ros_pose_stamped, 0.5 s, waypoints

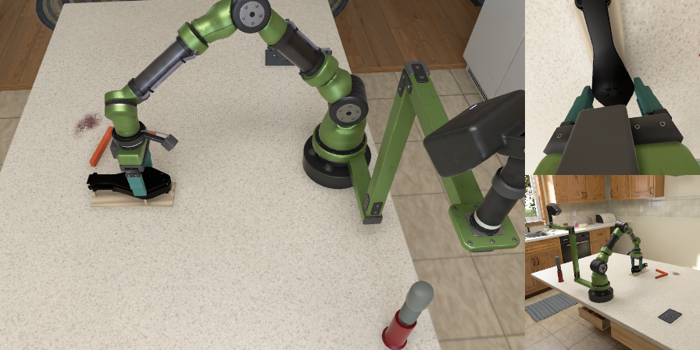R 475 63 68, 0 0 -100, -7 -100 0, 75. Camera 249 765 891, -5 -64 -77, -100 8 0
pose: {position: {x: 0.4751, y: 0.0633, z: 0.0676}, orientation: {x: -0.999, y: 0.037, z: -0.002, w: 0.001}}
gripper: {position: 0.0751}

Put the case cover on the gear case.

pose: {position: {x: 0.4751, y: 0.0641, z: 0.0591}, orientation: {x: -0.999, y: 0.037, z: -0.001, w: 0.002}}
gripper: {position: 0.0651}
